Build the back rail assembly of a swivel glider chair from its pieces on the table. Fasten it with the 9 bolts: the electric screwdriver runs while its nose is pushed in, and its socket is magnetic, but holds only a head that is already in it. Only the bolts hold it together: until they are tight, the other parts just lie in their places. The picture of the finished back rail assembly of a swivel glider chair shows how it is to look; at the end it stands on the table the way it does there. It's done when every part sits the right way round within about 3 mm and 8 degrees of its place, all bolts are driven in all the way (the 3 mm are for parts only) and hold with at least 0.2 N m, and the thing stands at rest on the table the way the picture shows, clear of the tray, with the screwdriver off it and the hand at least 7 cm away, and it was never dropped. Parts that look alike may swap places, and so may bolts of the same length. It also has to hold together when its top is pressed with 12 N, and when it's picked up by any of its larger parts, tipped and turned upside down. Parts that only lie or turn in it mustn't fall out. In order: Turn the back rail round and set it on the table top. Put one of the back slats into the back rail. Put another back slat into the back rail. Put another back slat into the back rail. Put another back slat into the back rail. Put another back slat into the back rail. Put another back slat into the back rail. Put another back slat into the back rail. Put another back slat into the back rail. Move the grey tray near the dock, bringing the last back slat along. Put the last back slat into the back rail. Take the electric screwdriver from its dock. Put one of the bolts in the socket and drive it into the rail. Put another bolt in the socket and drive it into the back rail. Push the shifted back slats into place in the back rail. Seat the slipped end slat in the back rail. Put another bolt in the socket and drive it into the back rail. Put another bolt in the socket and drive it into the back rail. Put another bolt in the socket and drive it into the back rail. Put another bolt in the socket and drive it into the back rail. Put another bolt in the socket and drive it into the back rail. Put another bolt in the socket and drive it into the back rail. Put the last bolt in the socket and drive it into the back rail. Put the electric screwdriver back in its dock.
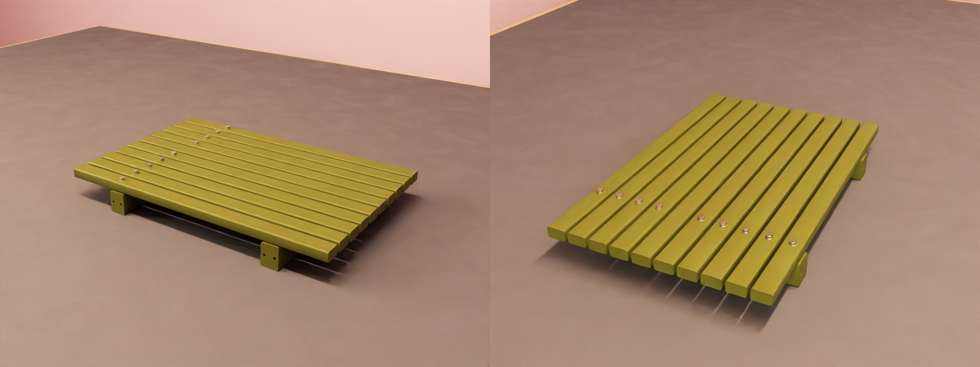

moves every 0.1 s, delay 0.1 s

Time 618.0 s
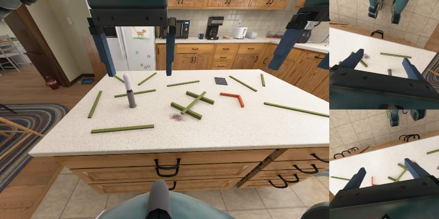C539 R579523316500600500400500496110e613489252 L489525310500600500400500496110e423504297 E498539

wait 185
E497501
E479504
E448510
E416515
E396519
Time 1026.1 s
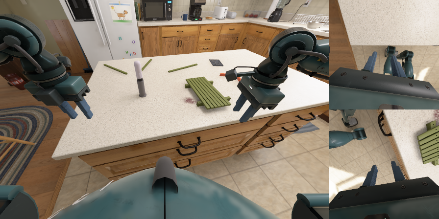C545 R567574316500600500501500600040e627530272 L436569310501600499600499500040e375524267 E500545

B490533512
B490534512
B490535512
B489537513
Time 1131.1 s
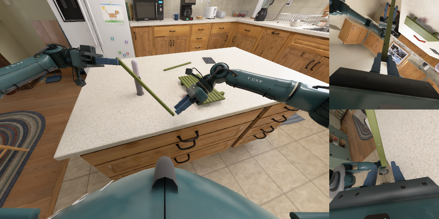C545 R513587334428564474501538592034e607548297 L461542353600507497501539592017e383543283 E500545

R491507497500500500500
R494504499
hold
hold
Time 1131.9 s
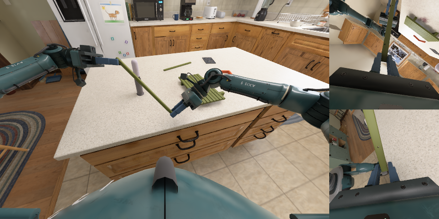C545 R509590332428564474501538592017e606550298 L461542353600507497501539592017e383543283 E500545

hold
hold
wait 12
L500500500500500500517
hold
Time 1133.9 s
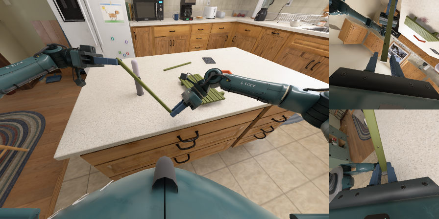C545 R509590332428564474501538592017e606550298 L461542353600507497501539592037e383543283 E500545

R500499500 L480499500
R509499505499503498500 L473501494505505503500
R521499511499507494500 L473505487512512507500
R533499519498511490500 L481509480517518511500
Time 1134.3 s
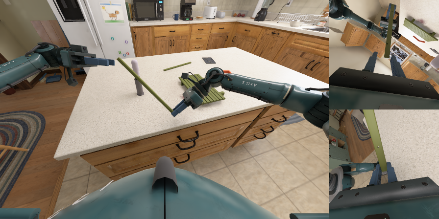C545 R512590334429566476505539592017e606549298 L452542351599510492504534594038e382543282 E500545

R540499524497513487500 L491512476519521513505
R545499527497515485500 L494513474520522513500
R547500527497516485500e507482495 L494514475521522513500
R546501527497516485500 L493514476521522513500
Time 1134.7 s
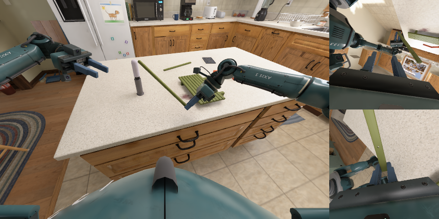C545 R531590346441580488535539585017e611542294 L447549340587536468532506594043e384539285 E500545

R545502527497515485500 L493514476521522514500
R546502526496515485500 L493513477520521514500
R547501526497515485500 L493513478520521513500
R546500526497515485500 L493513479520521513503
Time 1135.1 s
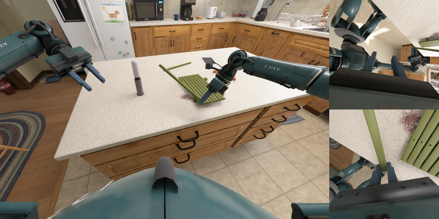C545 R551591357458591494561533572017e611537294 L444555330565563458561489578043e383536284 E500545

R545499525497516485500 L493513479520522513500
R546498524497516485500 L492512480521522513494
R548499524497515485500e486489509 L492512481521521513500
R547498524497515485500 L492512482520521513500e493494488
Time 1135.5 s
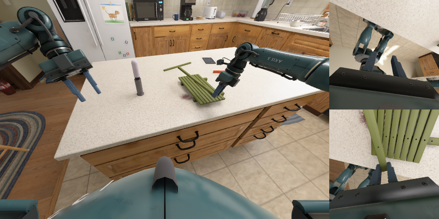C545 R569591366475597497580523556017e608534296 L441560322541584464583483554040e381534281 E500545

R546498525497515484500 L491512483520521513500
R544501524498514485500 L492511483520521513500
R541506521498513486500 L492511483520521513500
R528513514499509490500 L493509485518519512500
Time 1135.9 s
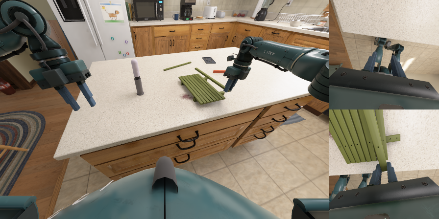C545 R589590376496600495593506536017e598531303 L438564315514597483597489521040e378532276 E500545

R511517507500504495500 L495507488515516510500
R502514503 L497504493509510506500
R500506501500500500500 L499501497504504502500
hold
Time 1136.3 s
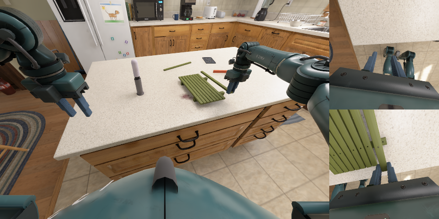C545 R594596379502600494596500530017e590536307 L436567311500600501600500500040e375532270 E500545

hold
hold
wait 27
R499500500
R497502499
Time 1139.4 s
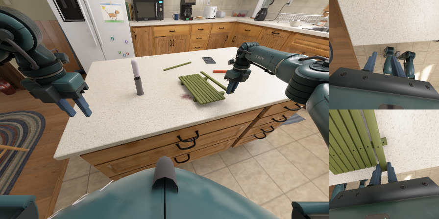C545 R594596379502600494595500530017e590536307 L436567310500600500600500500040e375532270 E500545

R496503499
R495504499
R495504500
R497505500
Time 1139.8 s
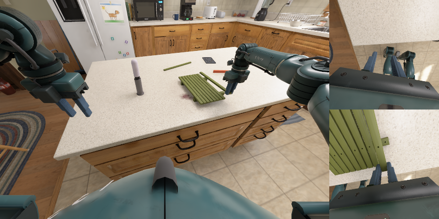C545 R592597378502600494595500530017e591536307 L436567310500600500600500500040e375532270 E500545

R499506500
R500506500
R500505500
R499504500
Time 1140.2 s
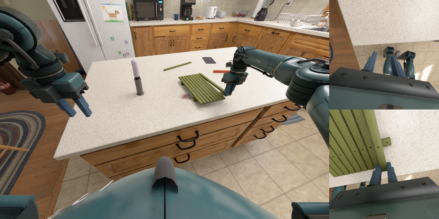C545 R592599378502600494595500530017e591537307 L436567310500600500600500500040e375532270 E500545

R499503500
hold
hold
hold
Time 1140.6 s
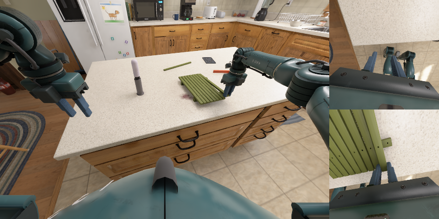C545 R591601378502600494596500530017e591538307 L436567310500600500600500500040e375532271 E500545

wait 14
R502500501500499500500
R505500502500497500500
R506500502500497500500
R506501502500496500500
R505503502501497500500
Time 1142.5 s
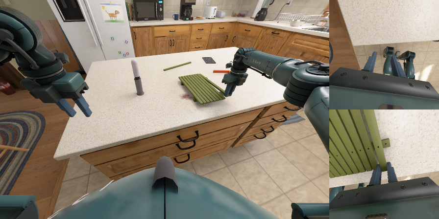C545 R593601379502600494594500533017e590539308 L436567310500600500600500500040e375532270 E500545

R502507501502498501500
R500508500503499501500
R499507500503500501500
R499504500502500501500
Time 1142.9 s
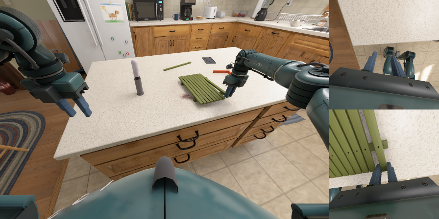C545 R594603379501600498594500535017e594539306 L436566310500600500600500500040e375532271 E500545

R500502500501500501515
R500500500500500500505
R500500500
R500495500
